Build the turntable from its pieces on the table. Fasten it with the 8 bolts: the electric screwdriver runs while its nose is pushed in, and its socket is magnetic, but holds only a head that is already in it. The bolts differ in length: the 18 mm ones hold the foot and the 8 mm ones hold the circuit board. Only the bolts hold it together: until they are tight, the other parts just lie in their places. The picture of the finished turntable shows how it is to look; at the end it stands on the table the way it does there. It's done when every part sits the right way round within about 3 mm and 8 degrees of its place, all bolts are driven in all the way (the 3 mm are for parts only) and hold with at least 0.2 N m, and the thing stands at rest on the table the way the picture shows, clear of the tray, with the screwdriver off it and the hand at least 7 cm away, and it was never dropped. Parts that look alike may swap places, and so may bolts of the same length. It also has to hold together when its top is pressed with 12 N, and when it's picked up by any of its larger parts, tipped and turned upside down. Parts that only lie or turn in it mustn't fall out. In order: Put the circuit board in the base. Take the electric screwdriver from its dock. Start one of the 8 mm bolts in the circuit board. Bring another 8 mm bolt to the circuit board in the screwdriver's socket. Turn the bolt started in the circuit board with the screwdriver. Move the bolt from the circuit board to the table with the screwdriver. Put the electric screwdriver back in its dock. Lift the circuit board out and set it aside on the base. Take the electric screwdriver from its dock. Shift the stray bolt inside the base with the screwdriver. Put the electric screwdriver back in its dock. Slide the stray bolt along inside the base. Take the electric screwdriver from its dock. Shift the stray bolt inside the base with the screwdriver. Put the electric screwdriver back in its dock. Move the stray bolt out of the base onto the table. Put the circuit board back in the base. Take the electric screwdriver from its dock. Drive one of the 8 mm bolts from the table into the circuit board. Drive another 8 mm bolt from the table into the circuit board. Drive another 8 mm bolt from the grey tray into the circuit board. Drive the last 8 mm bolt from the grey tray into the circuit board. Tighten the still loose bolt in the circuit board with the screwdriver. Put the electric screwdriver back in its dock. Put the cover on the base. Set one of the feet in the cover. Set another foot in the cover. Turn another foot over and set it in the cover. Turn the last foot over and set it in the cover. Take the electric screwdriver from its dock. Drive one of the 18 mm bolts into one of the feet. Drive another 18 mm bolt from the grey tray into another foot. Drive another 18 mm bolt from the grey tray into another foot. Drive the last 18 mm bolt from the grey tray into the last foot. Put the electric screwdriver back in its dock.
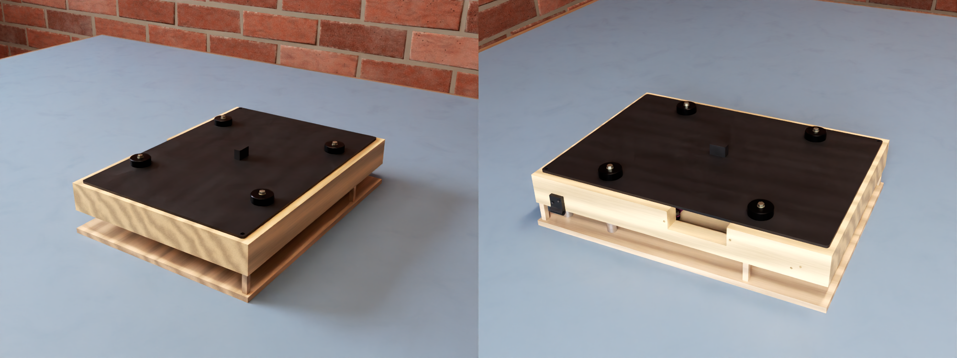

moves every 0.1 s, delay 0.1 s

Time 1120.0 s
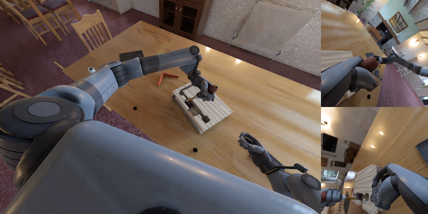C562 R594631281426498567554557562000t518539607i524550609m506543572r487541564e588575159 L553606313487515402406466508000t538441605i524463570m506464569r487467563e455579326 E521562

Li498492487m503489491r502489490
Li498492487m503489490r502489490
Li498492486m503489490r502489490
Li498492486m503489490r502489490
Li498492487m503489491r502489490
Li498492487m503489491r502489490
Li498492487m503489491r502489490
Li498492486m503489491r502489490
Li498492486m503489491r502489490
Li498492487m503489491r502489490
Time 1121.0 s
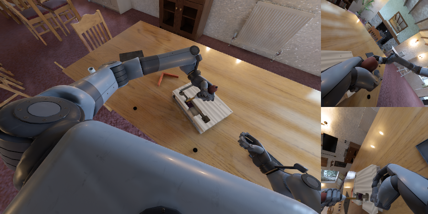C562 R594631281426498567554557562000t518539607i524550609m506543572r487541564e588575159 L553606313487515402406466508000t538441605i524463570m506464569r487467563e455579326 E521562

Li498492487m503489491r502489490
Li498492487m503489491r502489490
Li498492486m503489491r502489490
Li498492486m503489491r502489490
Li498492486m503489491r502489490
Li498492487m503489490r502489490
Li498492487m503489490r502489490
Li498492487m503489491r502489490
Li498492486m503489491r502489490
Li498492486m503489491r502489490
Li498492487m503489491r502489490
